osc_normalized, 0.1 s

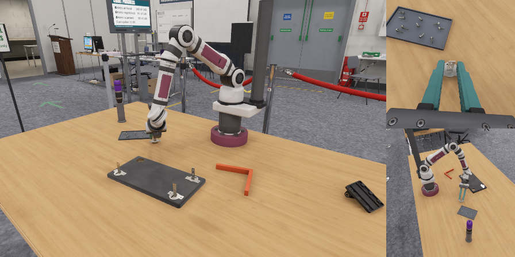R 240 -242 794, -45 -59 -66, -81 59 2, 21. Camera 907 504 1232, -73 -57 -38, -62 79 0

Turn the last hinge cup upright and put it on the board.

[-0.002, 0.000, 0.005, 0.080, -0.072, 0.039, 0.46]
